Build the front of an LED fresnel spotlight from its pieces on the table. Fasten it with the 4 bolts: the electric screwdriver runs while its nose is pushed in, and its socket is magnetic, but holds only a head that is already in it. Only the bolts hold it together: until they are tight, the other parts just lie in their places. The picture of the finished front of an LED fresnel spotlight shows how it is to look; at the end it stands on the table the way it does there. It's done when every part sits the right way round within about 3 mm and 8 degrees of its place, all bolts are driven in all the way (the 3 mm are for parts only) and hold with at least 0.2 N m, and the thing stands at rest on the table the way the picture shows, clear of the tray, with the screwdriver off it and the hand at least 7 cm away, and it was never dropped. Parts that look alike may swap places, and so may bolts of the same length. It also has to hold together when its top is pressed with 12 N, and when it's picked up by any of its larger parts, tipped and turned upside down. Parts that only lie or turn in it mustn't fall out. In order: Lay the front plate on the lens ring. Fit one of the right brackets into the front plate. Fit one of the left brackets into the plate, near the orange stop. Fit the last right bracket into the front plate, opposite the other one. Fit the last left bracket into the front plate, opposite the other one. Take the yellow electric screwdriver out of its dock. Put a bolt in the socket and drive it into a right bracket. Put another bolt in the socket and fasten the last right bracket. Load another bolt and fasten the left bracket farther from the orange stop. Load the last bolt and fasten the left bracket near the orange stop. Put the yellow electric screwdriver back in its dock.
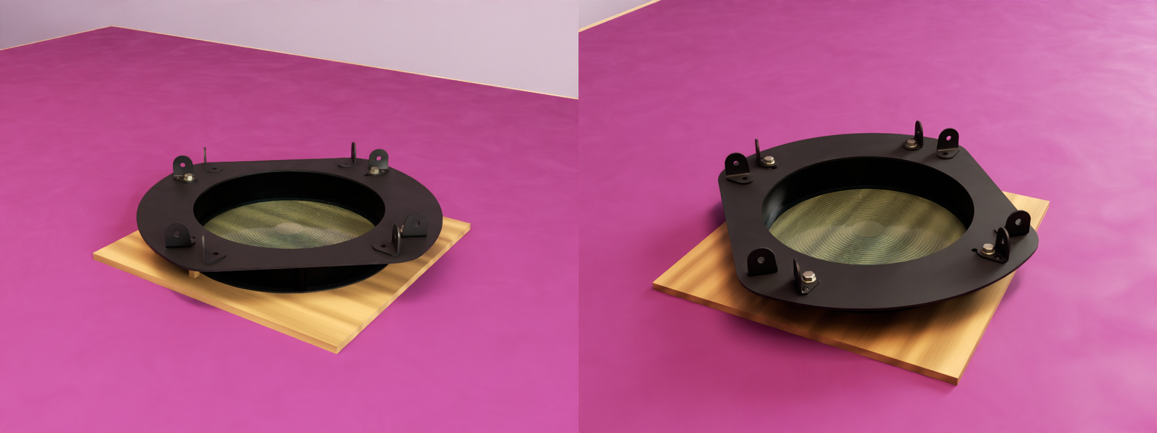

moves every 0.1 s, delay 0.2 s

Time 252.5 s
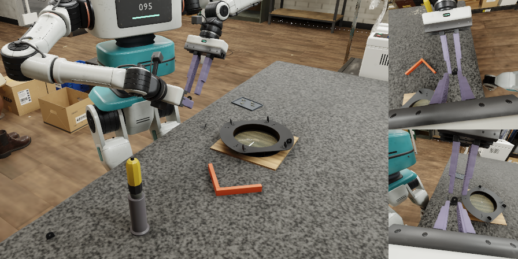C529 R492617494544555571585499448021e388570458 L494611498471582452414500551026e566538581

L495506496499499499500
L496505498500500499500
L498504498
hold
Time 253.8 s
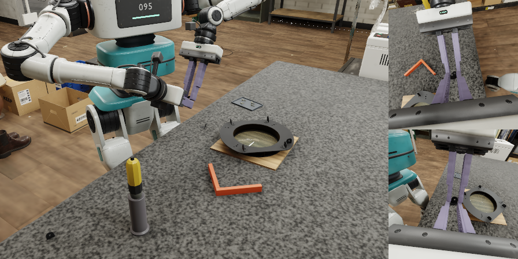C529 R492617494544555571585499448021e388570458 L492614495473583451414502551020e565539576

L500500500500500500497
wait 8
R501500500500500500508
hold
hold
R500500500
hold
hold
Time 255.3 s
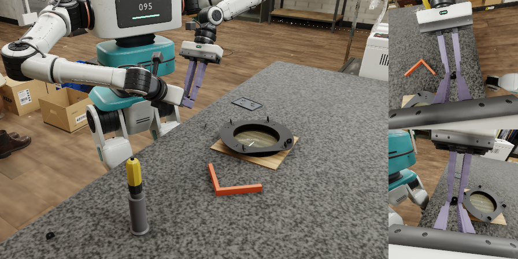C529 R492617493544555571585499448028e388570458 L492614495473583451414502551017e565539576

R500499499
R499498497
R498496495
R497495492
R495494490
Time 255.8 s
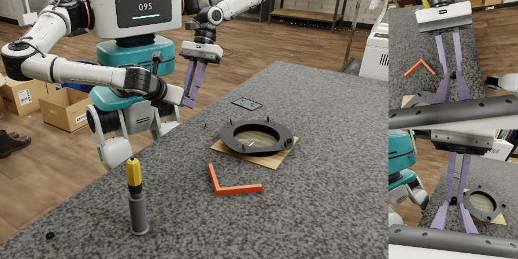C529 R492616493544555571585499448029e388570458 L492614495473583451414502551018e565539576

R494493490
R495494492
R497496494
R499497497
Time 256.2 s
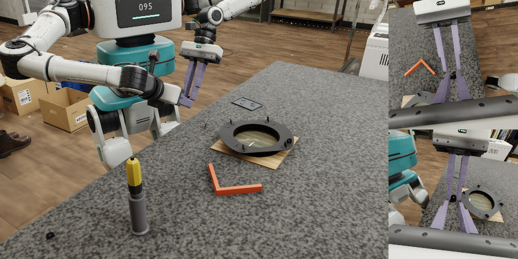C529 R490613489544555571585499448029e387569457 L492614495473583451414502551018e565539576

hold
hold
hold
hold
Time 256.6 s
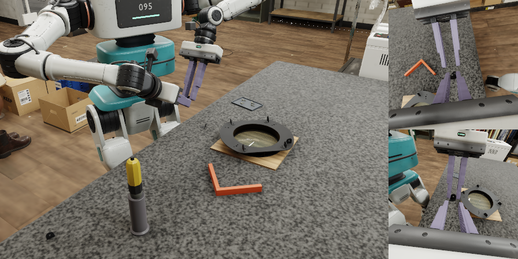C529 R489612488544555571585499448029e386568457 L492614495473583451414502551018e565539576

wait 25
R499500499 L501501500
R498498496500501501500 L505503502501499500500
R495497491500501502500 L511505504503497500500
R489498485500503505500 L521507507505495500500
R482501479500506509500 L530510510508494500500
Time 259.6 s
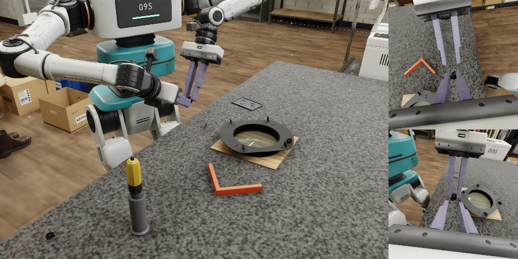C529 R488612486544556570585500447029e386568457 L494615496474584452413501549018e566540577

R475506472500509514500 L537514513510492500500e505501518
R471510467500512517500 L542517515511490499500
R469515465499514519500 L545517515511490499500
R469517465499515520500 L545517516511490499500
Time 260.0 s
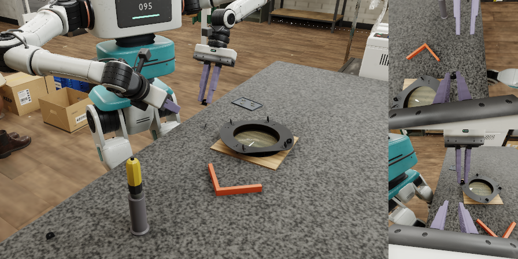C529 R478614474541564565576515436029e380564458 L510621501479590461408495538017e568541585

R469516465499516520500 L545517517511489498500
R470515465498517520500e492488501 L544517517511489498500e501501511
R470515464498518519500 L545516518511489498500
R469515464498518518505 L547515518510489497500
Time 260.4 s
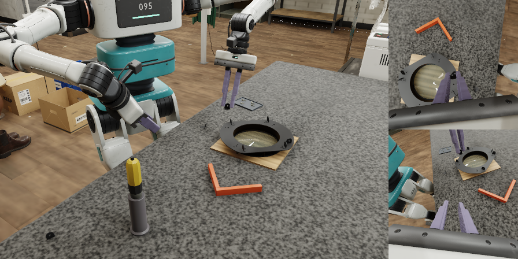C529 R464621459535576554551533420029e375559458 L529628509485595474403491522017e569543592

R469514464497519517500 L548516518510489496500
R470514464496519517509 L547518517510489496500
R469516466496520516500e496493501 L545517515510489496500e500501498
R469518467496520515500 L543514513509489496500
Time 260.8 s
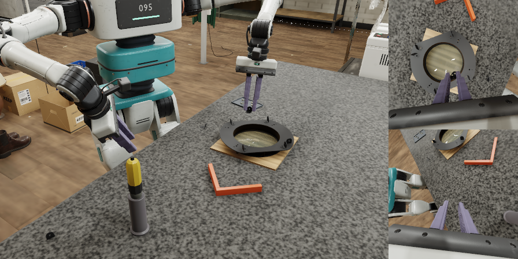C529 R450627443527587542516539409029e373557459 L549635517492599487400493504017e570546595

R469517465495521514500 L538510511508490496500
R469515464495521514500 L532509510506492496500
R469515464494521513500 L523507508504495497500
R469516464494522512500 L514505506503497498500
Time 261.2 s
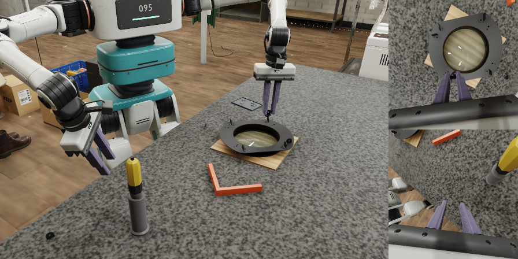C529 R437634428519594529479533408038e371555459 L566641522498600498401498489017e570546594

R468517464493523511500 L506502503
R469517464493522511500e502499499
R468516465492522510500
R469514467491522508500
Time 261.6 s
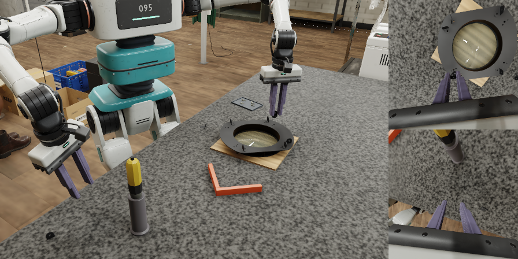C529 R423641413510598515444518419038e372556459 L570642524500600500401500487017e570546593

R472513471492519507500
R478509475493516506500
R486507483495511504500
R492505489497507502500
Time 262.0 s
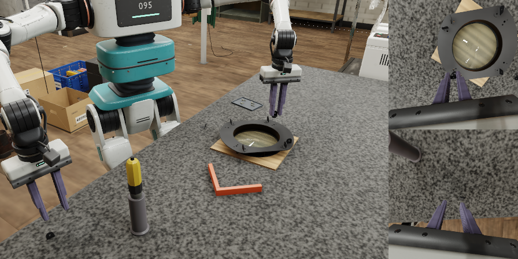C529 R411646400501600503422503438038e372557459 L570642524500600500401500487017e570546593

R496503495
hold
hold
hold
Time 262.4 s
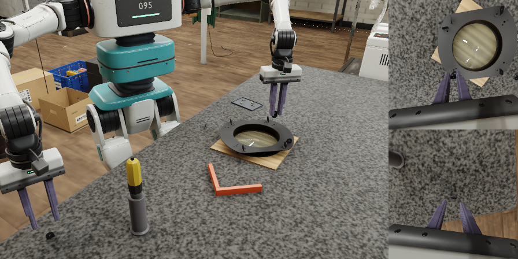C529 R408648398500600500418500443038e373558459 L570642524500600500401500487017e570546593

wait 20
L500501500
L501504500499500500500
L501508500497500500500
L501511501496500500500
L500512501497500500500
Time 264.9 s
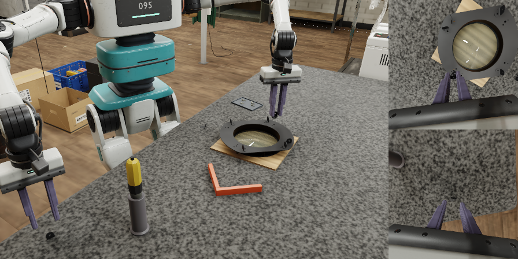C529 R408648397500600500418500443038e373558459 L570644524500600498401500487017e570547594

L501512500497500500500
L501510500
L501507500
L500505500
